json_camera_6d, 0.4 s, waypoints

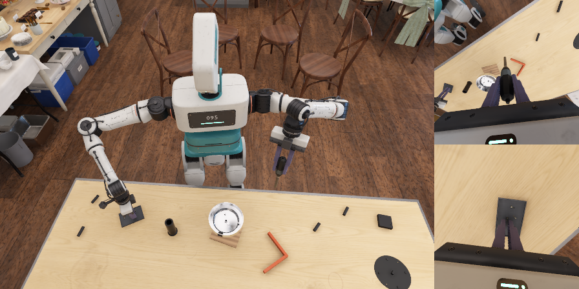R -418 351 1337, 3 63 77, -39 -71 59, 8. L 245 95 1049, -10 82 57, 90 32 -30, 30. Base. Camera 2026, -3 -63 -77
{"right": {"position": [-0.418, 0.351, 1.337], "rotation": [-0.920, 0.319, -0.227, -0.390, -0.706, 0.590], "gripper": 0.008}, "left": {"position": [0.245, 0.095, 1.049], "rotation": [0.430, -0.481, 0.764, 0.897, 0.323, -0.301], "gripper": 0.030}, "base": [0.000, 0.000, 0.000]}

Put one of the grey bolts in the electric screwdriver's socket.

{"right": {"position": [-0.418, 0.357, 1.344], "rotation": [-0.920, 0.318, -0.228, -0.391, -0.705, 0.592], "gripper": 0.009}, "left": {"position": [0.245, 0.094, 1.048], "rotation": [0.430, -0.480, 0.764, 0.897, 0.323, -0.301], "gripper": 0.000}, "base": [0.000, 0.000, 0.000]}
